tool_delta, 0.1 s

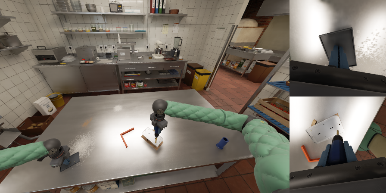R 87 566 406, 0 100 0, 60 -1 -80, 32. L -537 763 285, 0 100 0, -13 0 99, 2. Camera 1538, 0 58 82, 100 0 0

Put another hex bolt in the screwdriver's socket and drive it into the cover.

R500500505500500501490 L500500500500500500499
